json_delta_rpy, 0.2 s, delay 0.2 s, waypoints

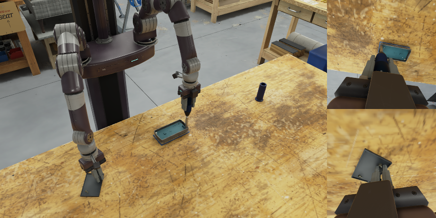R 506 -315 779, 22 4 -98, -17 99 0, 10. L 469 180 935, 0 0 -100, 1 -100 0, 37. Base. Camera 1256 -453 1767, -65 41 -65, 53 85 0

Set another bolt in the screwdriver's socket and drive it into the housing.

{"right": {"position": {"x": 0.6, "y": 0.2, "z": -1.6}, "grip": 0.03}, "left": {"position": {"x": 0.4, "y": 0.3, "z": -2.3}, "rotation": {"roll": -0.5, "pitch": -0.1, "yaw": -0.7}, "grip": 0.29}, "base": {"forward": -0.1, "left": -0.6, "turn_left": 0.0}}
